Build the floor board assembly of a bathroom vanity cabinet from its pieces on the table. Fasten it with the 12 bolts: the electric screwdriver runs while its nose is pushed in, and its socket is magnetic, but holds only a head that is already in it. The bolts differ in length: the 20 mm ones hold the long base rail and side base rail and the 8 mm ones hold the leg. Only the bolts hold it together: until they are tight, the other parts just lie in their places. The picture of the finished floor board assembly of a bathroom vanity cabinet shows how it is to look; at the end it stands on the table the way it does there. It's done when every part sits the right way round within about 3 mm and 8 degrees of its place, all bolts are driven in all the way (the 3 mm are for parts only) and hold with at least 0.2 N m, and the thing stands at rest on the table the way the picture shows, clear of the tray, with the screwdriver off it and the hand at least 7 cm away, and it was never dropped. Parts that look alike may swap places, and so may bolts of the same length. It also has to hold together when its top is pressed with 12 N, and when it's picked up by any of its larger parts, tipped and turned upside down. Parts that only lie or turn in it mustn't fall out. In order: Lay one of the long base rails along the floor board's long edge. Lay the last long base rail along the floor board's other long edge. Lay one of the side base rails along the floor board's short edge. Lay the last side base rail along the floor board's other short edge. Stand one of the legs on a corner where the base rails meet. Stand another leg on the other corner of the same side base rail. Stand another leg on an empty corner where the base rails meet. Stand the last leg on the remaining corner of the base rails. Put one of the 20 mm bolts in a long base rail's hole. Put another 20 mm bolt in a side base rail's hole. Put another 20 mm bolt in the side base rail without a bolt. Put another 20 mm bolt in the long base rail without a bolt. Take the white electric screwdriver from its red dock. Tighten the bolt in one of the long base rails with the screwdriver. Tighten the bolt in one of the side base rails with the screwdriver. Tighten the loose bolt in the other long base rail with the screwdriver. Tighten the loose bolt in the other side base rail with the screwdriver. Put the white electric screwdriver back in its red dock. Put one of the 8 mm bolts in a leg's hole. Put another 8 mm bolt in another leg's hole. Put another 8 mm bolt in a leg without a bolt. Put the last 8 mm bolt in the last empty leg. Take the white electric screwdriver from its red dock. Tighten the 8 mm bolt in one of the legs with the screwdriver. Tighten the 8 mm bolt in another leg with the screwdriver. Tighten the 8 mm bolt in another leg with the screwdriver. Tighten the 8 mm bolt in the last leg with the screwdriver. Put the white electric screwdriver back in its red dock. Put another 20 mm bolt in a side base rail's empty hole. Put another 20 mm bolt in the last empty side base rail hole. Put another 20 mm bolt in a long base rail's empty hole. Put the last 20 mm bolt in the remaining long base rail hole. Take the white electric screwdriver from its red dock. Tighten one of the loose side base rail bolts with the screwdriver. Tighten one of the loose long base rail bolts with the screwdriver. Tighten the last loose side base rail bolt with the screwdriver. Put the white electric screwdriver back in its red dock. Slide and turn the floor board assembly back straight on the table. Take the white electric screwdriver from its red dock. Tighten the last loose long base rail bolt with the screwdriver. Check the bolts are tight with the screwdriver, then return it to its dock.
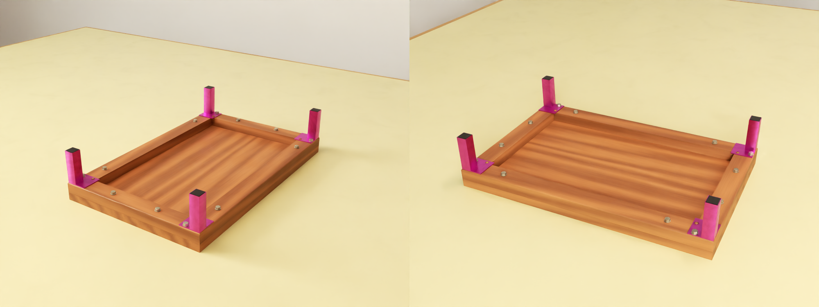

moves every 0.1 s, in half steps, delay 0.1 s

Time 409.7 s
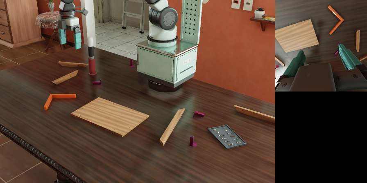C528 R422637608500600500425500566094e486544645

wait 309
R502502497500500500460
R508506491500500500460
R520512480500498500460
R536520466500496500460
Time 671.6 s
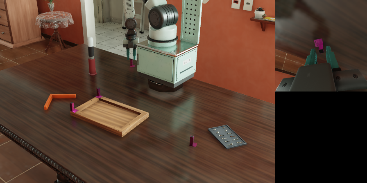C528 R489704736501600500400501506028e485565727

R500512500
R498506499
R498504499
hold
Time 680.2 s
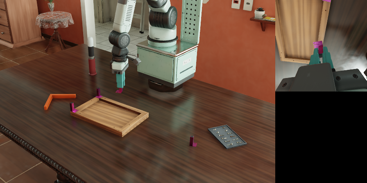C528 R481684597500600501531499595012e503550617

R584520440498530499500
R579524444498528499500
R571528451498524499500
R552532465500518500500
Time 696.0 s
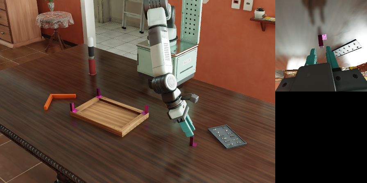C528 R552700523548586485530500595028e517588585

R508530498500502500500
R506520499
R503512499
R502508501
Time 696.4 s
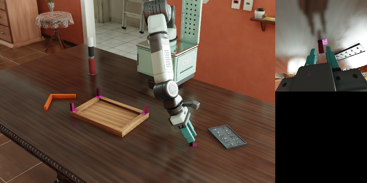C528 R554706523548586485531500595028e517593583

hold
hold
R500498500500500500472
hold
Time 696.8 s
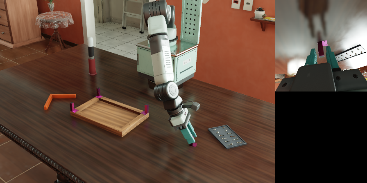C528 R554707523548586485531500595028e517594583

R500500500
hold
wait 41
R500500500
R500490500
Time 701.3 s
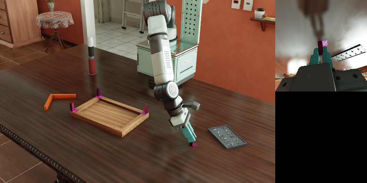C528 R554707523548586484531500595012e517594583

R500478500
R496462499500496500500
R487450501500492500500
R470448506500486500500
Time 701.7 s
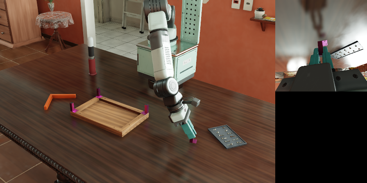C528 R553702523548586485530500596012e518590584

R454456513500478500500
R433474518500470500500
R421488522500464500500
R416496522501462498500
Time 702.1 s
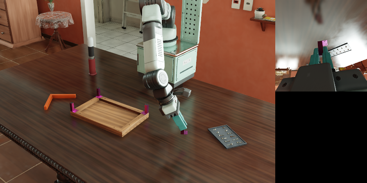C528 R542694526550586493513500599012e513585587

R413496520500460500500
R413496520502460501500
R415496524502462501500
R414496522500462500500
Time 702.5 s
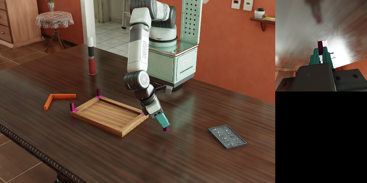C528 R525693530550586508485499599012e505589587

R411496523500460500500
R410494520500460500500
R411494519500460500500
R413494517499462502500
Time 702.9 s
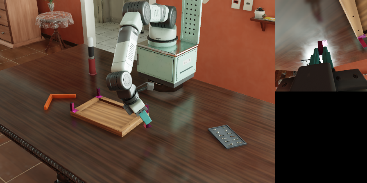C528 R506692535546586521458500591012e498595588

R410496517499460502500
R411494519500460500500
R415496521500462500500
R420500520500464500500
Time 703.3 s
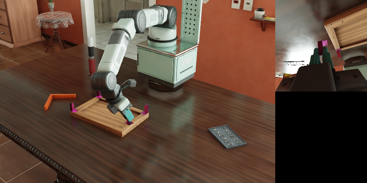C528 R488691539538587533434500575012e493603588

R428506515500468500500
R447516511502476501500
R466526509502484501500
R485532505
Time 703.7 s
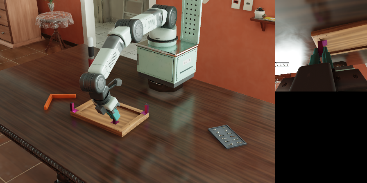C528 R475693542530587540420500560012e489614589

R494530501
R498524499499500502500
R500516500
hold
